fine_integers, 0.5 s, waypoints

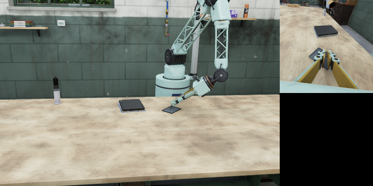R 488 -216 51, -41 -69 -60, -85 52 -1, 8. Base. Camera 1873 -915 580, -91 30 -29, 31 95 2
48820,-21624,5094,11080,-19859,5743,807,0,0,0

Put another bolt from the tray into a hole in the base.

48333,-22600,6063,8523,-22721,3847,38,1,1,2
